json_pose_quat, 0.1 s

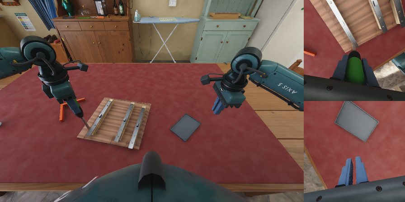R 420 -259 172, 1 0 -100, 100 -1 1, 9. L 408 289 202, -2 0 -100, -80 -60 2, 30. Base. Head 0 45. Camera 111 0 531, 71 0 -71, 0 -100 0
{"right": {"position": [0.420, -0.259, 0.172], "rotation": [0.004, 0.711, 0.704, 0.003], "gripper": 0.009}, "left": {"position": [0.408, 0.289, 0.202], "rotation": [0.004, 0.893, -0.450, -0.012], "gripper": 0.030}, "base": [0.000, 0.000, 0.000], "head": [0.000, 0.784]}

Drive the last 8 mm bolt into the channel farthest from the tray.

{"right": {"rotation": [0.004, 0.710, 0.704, 0.003]}, "left": {"position": [0.408, 0.289, 0.200], "rotation": [0.003, 0.893, -0.449, -0.011], "gripper": 0.000}, "head": [0.003, 0.784]}
